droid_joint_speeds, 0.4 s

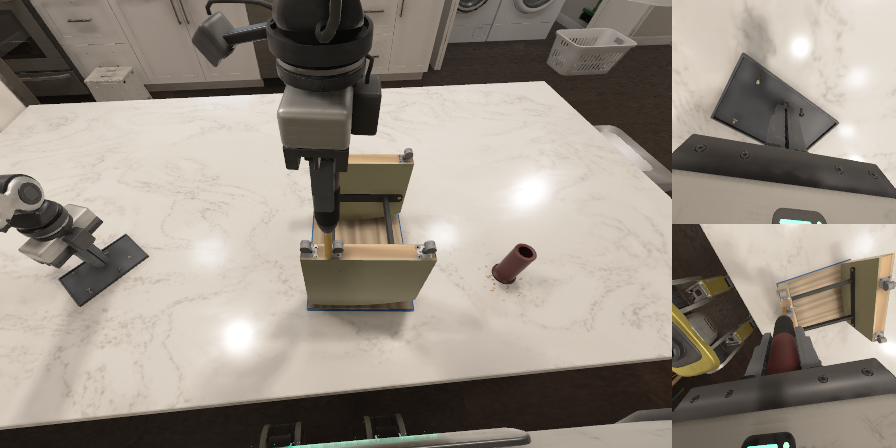R joints 105 18 -86 111 -73 93 12, 329 -9 1090, 0 0 -100, 99 -14 0, 30. L joints 46 58 -61 61 75 -70 -109, 454 483 775, 1 0 -100, 95 -32 1, 2. Torso joints 443. Base. Head -4 53. Camera 113 -5 1308, 60 -4 -80, -7 -100 0

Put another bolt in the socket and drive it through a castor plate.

[0.00, 0.00, 0.00, 0.00, 0.00, 0.00, 0.00, 0.82, 0.00, 0.00, 0.00, 0.00, 0.00, 0.00, 0.00, 1.00, 0.000, 0.000, 0.000, 0.000, 0.00, 0.00]
